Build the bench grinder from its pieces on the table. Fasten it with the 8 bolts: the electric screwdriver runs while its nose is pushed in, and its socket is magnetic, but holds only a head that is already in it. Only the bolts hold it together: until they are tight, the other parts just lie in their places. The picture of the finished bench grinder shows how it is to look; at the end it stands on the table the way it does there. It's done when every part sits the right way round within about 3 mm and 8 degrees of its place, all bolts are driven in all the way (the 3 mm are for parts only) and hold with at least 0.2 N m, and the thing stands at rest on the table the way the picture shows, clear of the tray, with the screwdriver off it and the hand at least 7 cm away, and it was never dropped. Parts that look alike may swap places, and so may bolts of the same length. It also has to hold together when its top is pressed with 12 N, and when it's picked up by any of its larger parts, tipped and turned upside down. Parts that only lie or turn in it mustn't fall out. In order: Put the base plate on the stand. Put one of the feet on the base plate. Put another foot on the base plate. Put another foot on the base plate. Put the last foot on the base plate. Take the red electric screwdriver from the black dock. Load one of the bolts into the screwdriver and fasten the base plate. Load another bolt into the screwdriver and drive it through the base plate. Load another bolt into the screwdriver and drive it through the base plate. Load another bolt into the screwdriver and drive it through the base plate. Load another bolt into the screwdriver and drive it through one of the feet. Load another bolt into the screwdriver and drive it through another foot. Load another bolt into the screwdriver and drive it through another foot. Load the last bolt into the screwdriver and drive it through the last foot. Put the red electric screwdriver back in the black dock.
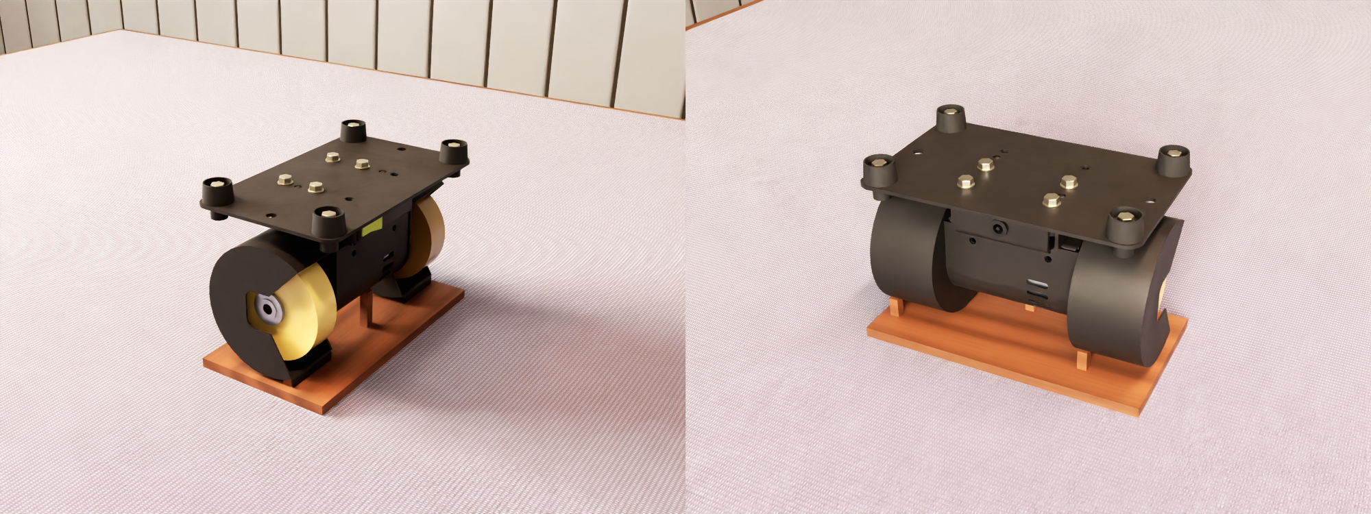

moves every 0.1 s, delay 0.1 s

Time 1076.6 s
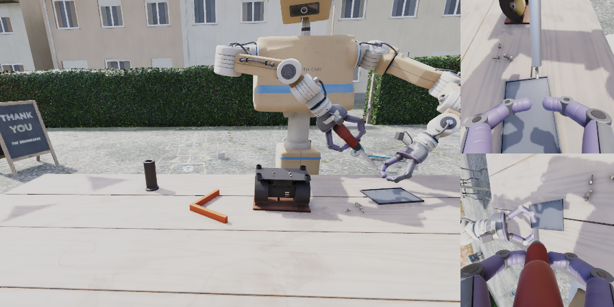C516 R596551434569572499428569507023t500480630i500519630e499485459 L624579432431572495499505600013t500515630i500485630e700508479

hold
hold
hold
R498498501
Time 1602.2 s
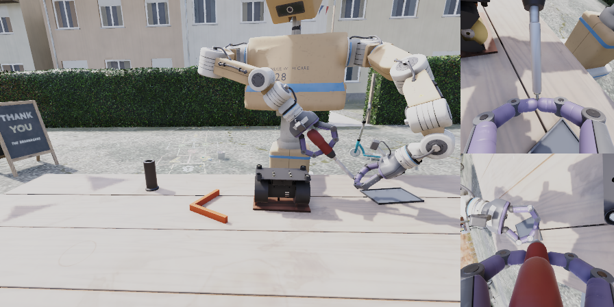C516 R576555432566572480435569533023t500479630i500519630e485486476 L597579426447566554550473582000t500508628i500493629e636499440

R499498502509509498500
R499497501507507498500
R499497501504504499500
R499497501
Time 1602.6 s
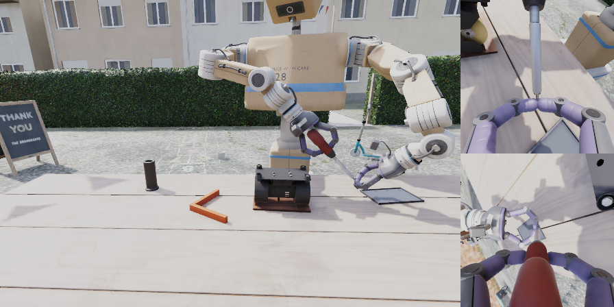C516 R576555432566572481441566546023t500479630i500519630e485487476 L597579426447566554550473582000t500508628i500493629e636499440

hold
hold
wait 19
R500499502i500478487
R500499502498499500500
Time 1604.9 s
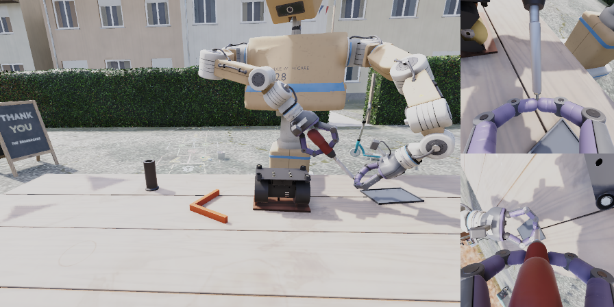C516 R577555432566573481441566546023t500479630i500519630e486487476 L597579426447566554550473582000t500508628i500493629e636499440

R500499501496497500500
R499499501499499500500
R499498501505505499500
R499497501505506499500
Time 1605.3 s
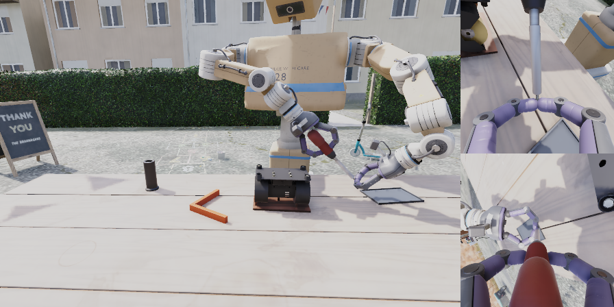C516 R577556432566572480442566547023t500479630i500519630e486487476 L597579426447566554550473582000t500508628i500493629e636499440

R498496501501502499500 Li500519483
R498496502498498500500
R497496502
R497496502498498500500
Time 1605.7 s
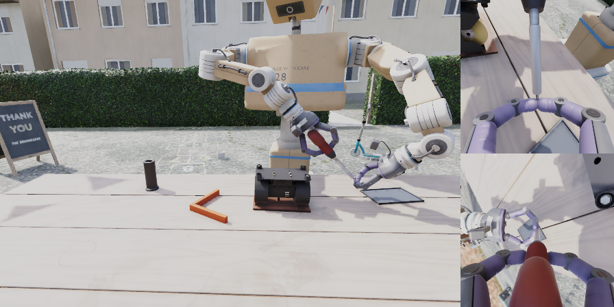C516 R576555432566572480442566548023t500479630i500519630e486487476 L597579426447566554550473582000t500508628i500493629e636499440

hold
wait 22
Lt500490495
hold
hold
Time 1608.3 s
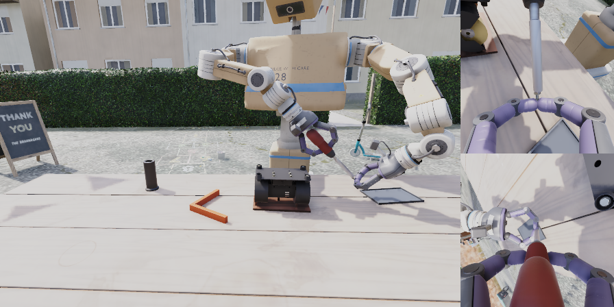C516 R576555432566572480441567546023t500480630i500519630e485487476 L597579426447566554550473582000t500507628i500493629e636499440

hold
hold
hold
hold
hold
hold
hold
hold
hold
Ri500478486
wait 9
R498497502
R498498502
R497499501
R498500501
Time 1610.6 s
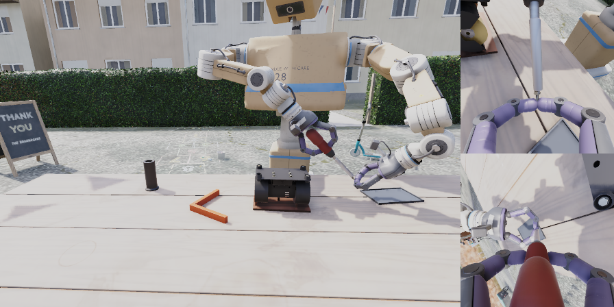C516 R576555432566572480441567546023t500480630i500519630e484487476 L597579426447566554550473582000t500507628i500493629e636499440

R499500501
hold
R500498502
R500498502497497501500
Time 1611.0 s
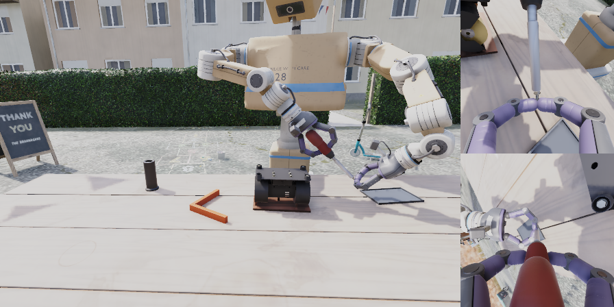C516 R575555432566572480441567546023t500479630i500519630e485487476 L597579426447566554550473582000t500507628i500493629e636499440

R500498502493493502500
R500499502491491502500
R499499502491491502500
R499498501491491502500
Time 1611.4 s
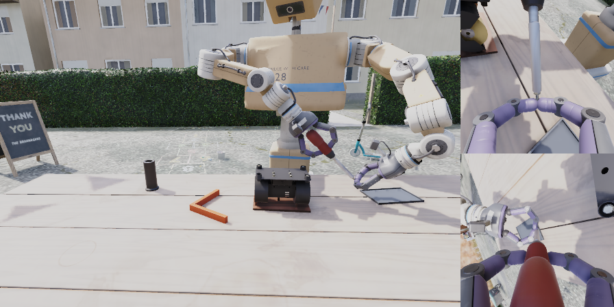C516 R576556432567572480435569533023t500480630i500519630e485486476 L597579426447566554550473582000t500507628i500493629e636499440

R499498500490490503500
R500498501490490503500
R500498501491490502500
R499499502491491502500
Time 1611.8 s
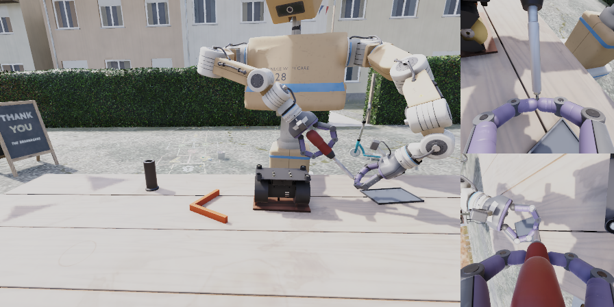C516 R576556432567572479429569513023t500480630i500519630e485484476 L597579426447566554550473582000t500507628i500493629e636499440

R499499501490491502500
R499499501490490502500
R499499501491490502500
R499499501491490502500
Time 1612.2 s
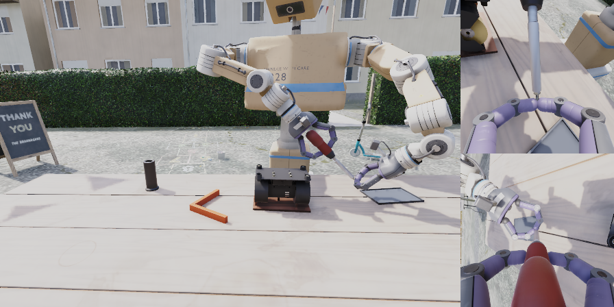C516 R576556432567571479427567492023t500480630i500519630e485483475 L597579426447566554550473582000t500507628i500493629e636499441

R500499500490490502500
R500498501490491502500
R500499502491491503500
R500499502491490502500
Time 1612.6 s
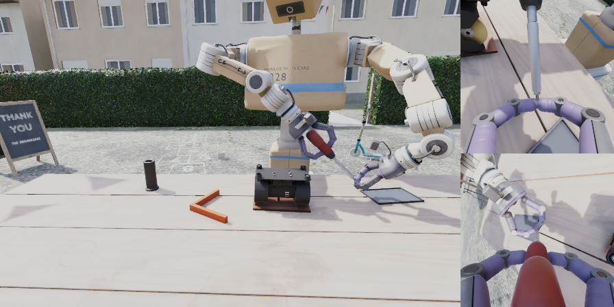C516 R576556431568570479427562472023t500480630i500519630e486481475 L597579426447566554550473582000t500507628i500493629e636499441

R500499502491490502500
R500499501490491502500
R501498501490491502500
R500498502494493502500
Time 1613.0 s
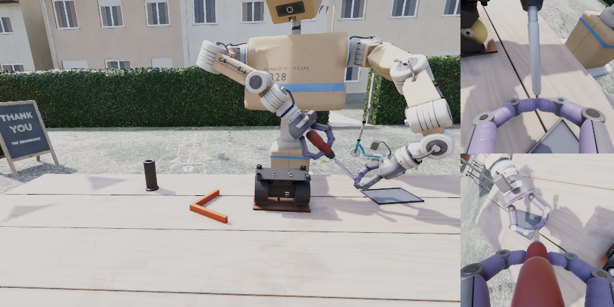C516 R576556431568570479430554453023t500480630i500519630e486480475 L597579426447566554550473582000t500507628i500493629e636499441

R499498502
R499498501
hold
hold
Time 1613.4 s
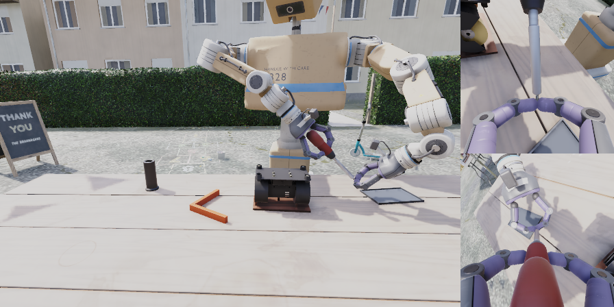C516 R576556431568570480432552448023t500479630i500519630e487480475 L597579426447566554550473582000t500507628i500493629e636499440

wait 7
R499498501
hold
hold
hold
Lt500494497i500513490
Lt500499500i500503499
R499498502499500500500 Lt500502500i500498500
Lt500504500i500496500
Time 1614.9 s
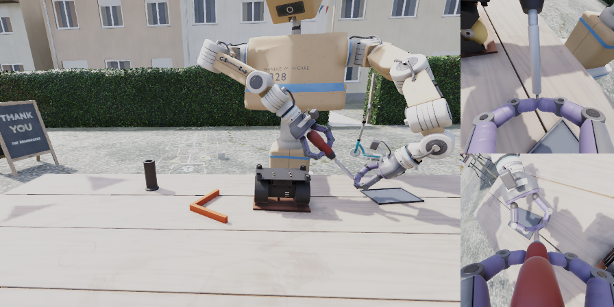C516 R576556431568570479432551448023t500479630i500519630e487480475 L597579426447566554550473582000t500508629i500493629e636499440

Lt500505500i500495500
hold
Li500497500
Lt500502501i500497501
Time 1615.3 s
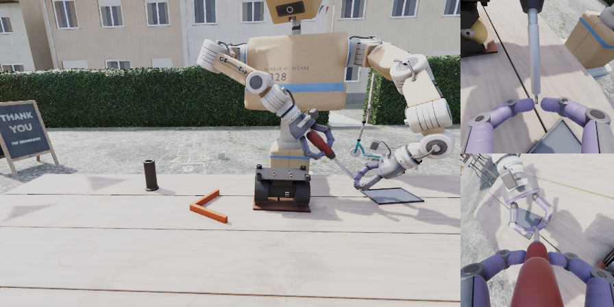C516 R576556431568570479432551448023t500479630i500519630e487480475 L597579426447566554550473582008t500513629i500488629e636499440

hold
Lt500502501i500498501
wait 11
R499497501
R498496501
R496494502
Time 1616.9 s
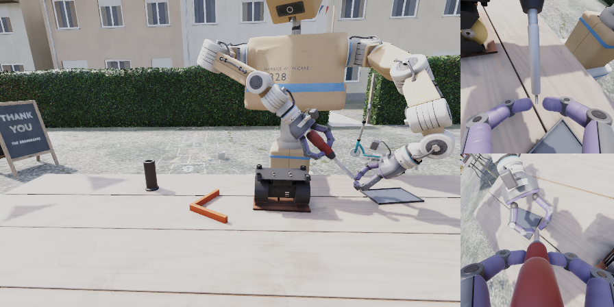C516 R576556431568570479432551448023t500479630i500519630e486480475 L597579426447566554550473582012t500515630i500486630e636499440

R493491504
R490488504
R488486503
R489488504
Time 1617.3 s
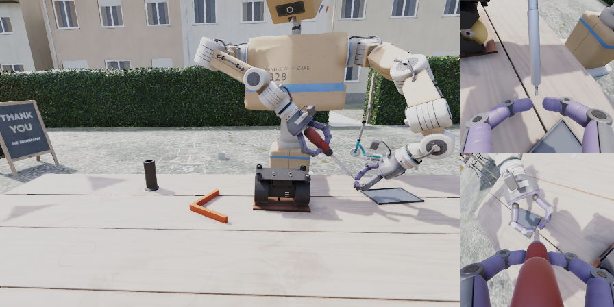C516 R573553432568570479432551448023t500479630i500519630e482477476 L597579426447566554550473582012t500515630i500486630e636499440

R491491504e494492502
R494494503 Le499502500
R497496502
R499498502
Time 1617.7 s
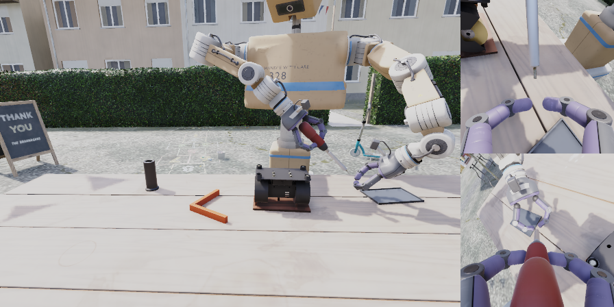C516 R569550433568570479432551448023t500480630i500519630e480475477 L597579426447566554550473582012t500515630i500486630e637499440

L500497502
hold
hold
L499498503
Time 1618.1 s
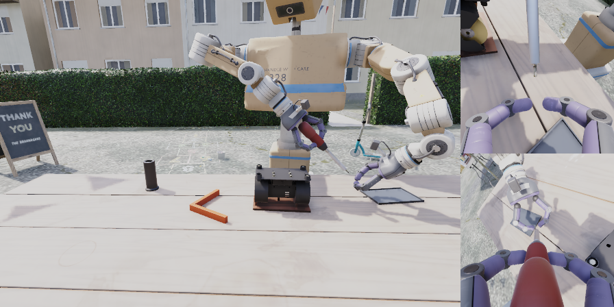C516 R570550433568570479432551448023t500480630i500519630e480475477 L597579426447566554550473582012t500515630i500486630e637499440

hold
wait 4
B500499502
B500496512
B501492529
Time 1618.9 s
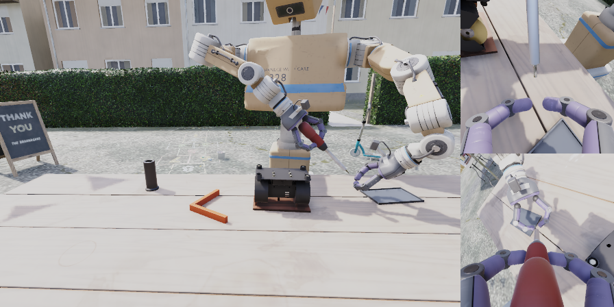C516 R570550433569570480432551447023t500480630i500519630e480475475 L598579426447566554550473582012t500515630i500486630e637499442

B502487544
B502485550
B502487546
B501491532
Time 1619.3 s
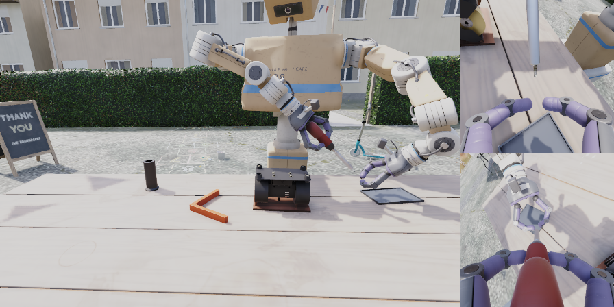C516 R577550434571570489440551439023t500480630i500519630e483475464 L606579431440566546538473588012t500515630i500486630e644499452

B500496514
hold
hold
hold
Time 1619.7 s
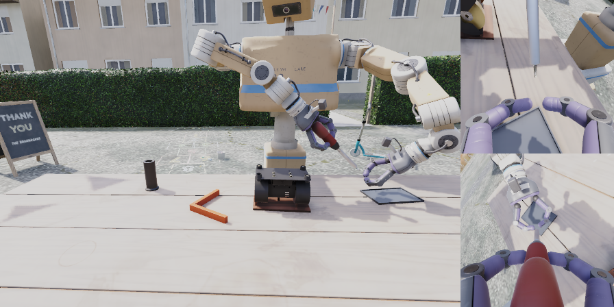C516 R580550435571570492442551437023t500480630i500519630e484475462 L608579433439566544535473590012t500515630i500486630e645499454

hold
hold
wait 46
R497496500500501501500
R494493499501502502500
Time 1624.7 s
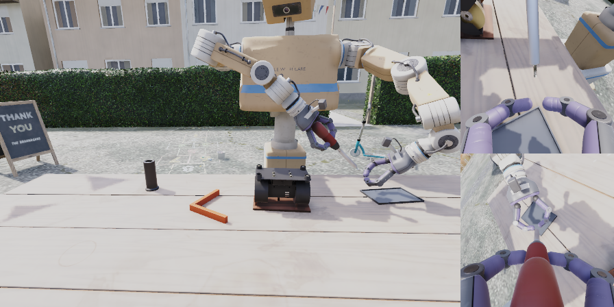C516 R580549435571570491441551437023t500480630i500519630e484474462 L608579433439566544535473590012t500515630i500486630e645499454

R487488497502504504500
R480483494503507507500
R472479490504510510500
R467477488505511512500
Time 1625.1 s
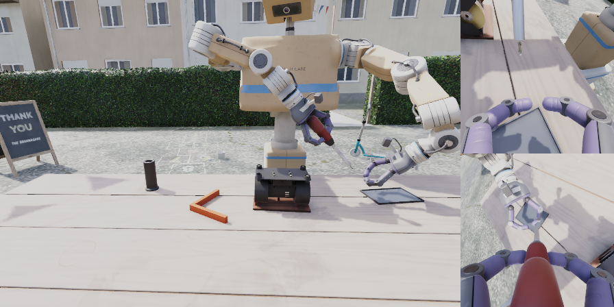C516 R571543431562577488430547446023t500480630i500519630e481466463 L608579433439566544535473590012t500515630i500486630e645499454

R466477488506511512500
R466476487506512512500
R465475487506513513500
R465476487506512513500
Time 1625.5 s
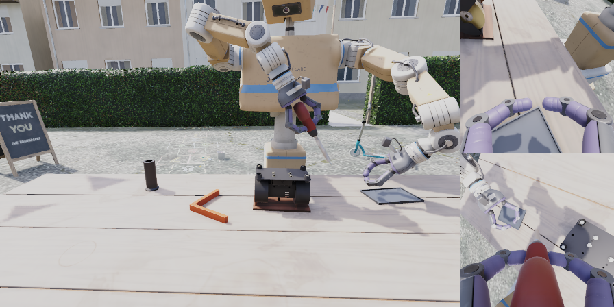C516 R556534426545588486415538464023t500480630i500519630e480453466 L608579433439566544535473590012t500515630i500486630e645499454

R464476486506512513500
R465478487506512513500
R464480487506512513500
R461482485506512513500
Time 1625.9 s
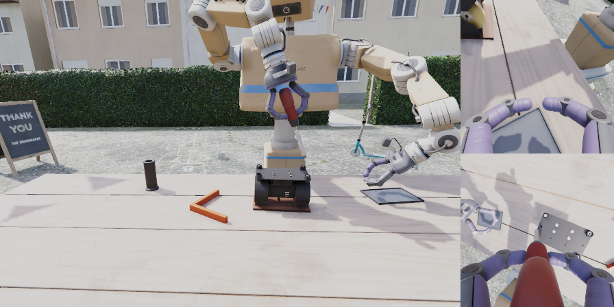C516 R540525420526596488404523483023t500480630i500519630e484444469 L608579433439566544535473590012t500515630i500486630e645499454

R462487485506512513500
R464492485505512513500
R470500486504511512500
R476508489504510510500
